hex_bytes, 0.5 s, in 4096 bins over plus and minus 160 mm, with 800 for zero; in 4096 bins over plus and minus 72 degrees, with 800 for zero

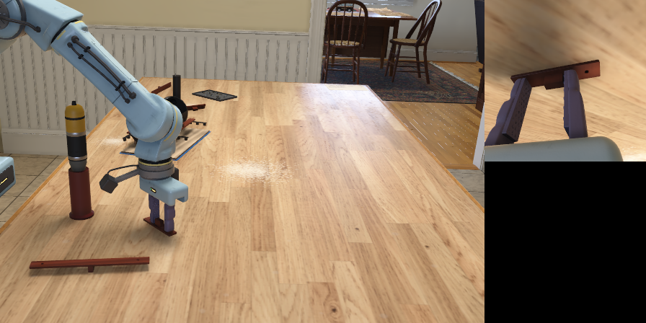R -150 470 976, 0 100 0, -67 0 75, 37. Base. Camera 488, 1 34 94, 100 -3 0

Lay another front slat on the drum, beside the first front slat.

8007FF7AB800800800C83800800800
